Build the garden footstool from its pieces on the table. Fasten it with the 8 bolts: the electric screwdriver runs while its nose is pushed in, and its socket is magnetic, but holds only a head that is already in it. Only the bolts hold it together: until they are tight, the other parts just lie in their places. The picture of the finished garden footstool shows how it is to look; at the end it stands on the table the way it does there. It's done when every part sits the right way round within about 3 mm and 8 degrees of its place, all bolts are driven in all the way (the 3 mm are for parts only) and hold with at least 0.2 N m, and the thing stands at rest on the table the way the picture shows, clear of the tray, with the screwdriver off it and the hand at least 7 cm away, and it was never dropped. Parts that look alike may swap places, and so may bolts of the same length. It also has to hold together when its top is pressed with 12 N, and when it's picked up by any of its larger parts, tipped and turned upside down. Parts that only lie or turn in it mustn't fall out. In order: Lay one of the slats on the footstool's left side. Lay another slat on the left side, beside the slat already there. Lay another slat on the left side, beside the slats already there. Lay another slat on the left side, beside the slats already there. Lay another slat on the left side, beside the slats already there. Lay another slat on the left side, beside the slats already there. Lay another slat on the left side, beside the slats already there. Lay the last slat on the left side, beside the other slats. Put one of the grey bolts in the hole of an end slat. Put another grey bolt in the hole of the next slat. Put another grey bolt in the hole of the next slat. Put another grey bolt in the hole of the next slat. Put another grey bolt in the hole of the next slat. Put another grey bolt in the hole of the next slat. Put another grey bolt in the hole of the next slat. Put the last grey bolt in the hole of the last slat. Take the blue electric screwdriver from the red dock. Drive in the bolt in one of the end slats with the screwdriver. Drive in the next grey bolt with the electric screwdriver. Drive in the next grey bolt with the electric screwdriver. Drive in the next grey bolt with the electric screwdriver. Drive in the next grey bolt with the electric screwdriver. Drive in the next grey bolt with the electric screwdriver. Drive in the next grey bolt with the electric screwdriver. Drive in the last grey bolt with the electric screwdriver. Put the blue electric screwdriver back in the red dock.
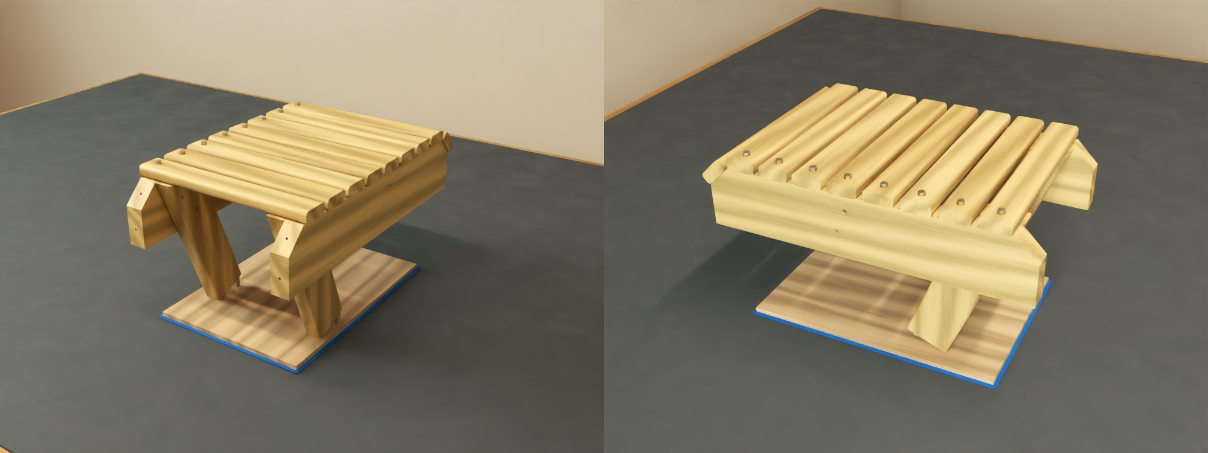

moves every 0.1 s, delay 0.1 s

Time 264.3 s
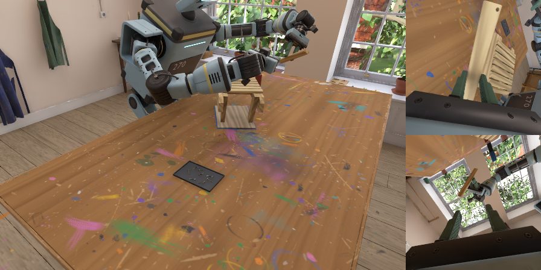C530 R570561506554498584420467550052e467584469 L604575566459571443416447494027e590557661

R503488489530499514500 L478474460494496509500e503495479
R503486488530497514500e503511505 L478475460494497509500
R504487488529495514500 L478475461494497509500
R504482488529494512500 L477473462494497509500
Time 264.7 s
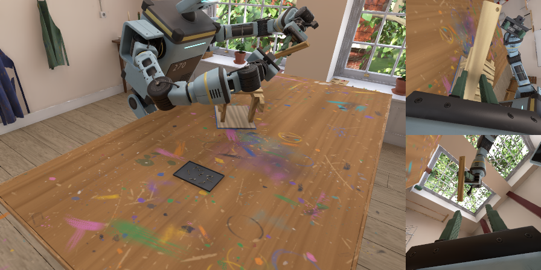C530 R571554501554472580429433524052e468588471 L595564548453560435424435495027e591554651

R506488489528493512500 L477476463495497509500
R508484493519495508500 L477473462494497507500
R509486498 L476473463495498507500
R506490501 L478476467496498507500
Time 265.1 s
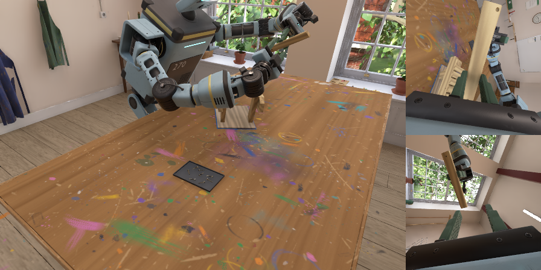C530 R574548498552457574438422499052e472589473 L584553532449549429433426498027e591552640

L481480471496498505500
R501500500 L485485477497499504500e497493483
L488488482498499503500
L493493490
